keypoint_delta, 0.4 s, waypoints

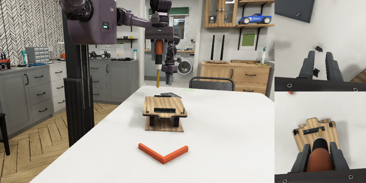R 89 65 818, 0 100 -1, -98 0 21, 34. L 209 267 1274, 0 100 0, 50 0 -87, 20. Base. Camera 395, 0 25 97, 100 -1 0

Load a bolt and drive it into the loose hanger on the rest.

R500499500467500508533500493 L502514549510501512485500489 B500500500
